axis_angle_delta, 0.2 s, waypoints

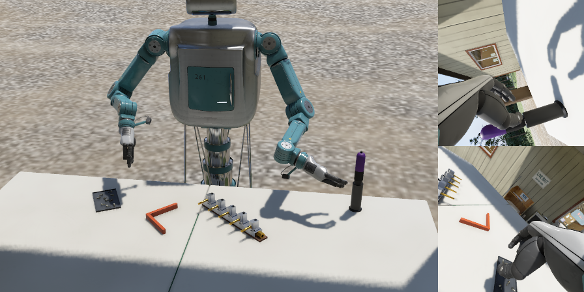R 446 -271 904, 20 4 -98, 96 17 21, 25, tips 15 19 124, 15 75 125, 6 44 74. L 477 527 892, -33 82 -47, -89 -44 -15, 36, tips 17 -30 123, 21 -75 126, 4 -86 125. Base. Camera 2182 383 1841, -89 -15 -43, -16 99 -2

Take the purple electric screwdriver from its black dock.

right position: 0.0 0.0 0.0; gripper: 2.5; thumb: 0.0 0.0 0.0; index: 0.0 0.0 0.0; middle: 0.0 0.0 0.0
left position: -0.9 1.9 1.0; rotation: 0.74 0.67 0.03 15.1; gripper: 5.3; thumb: -0.2 1.7 0.1; index: 0.0 -0.8 0.0; middle: 0.0 0.0 0.0
base: 0.0 0.0 0.0
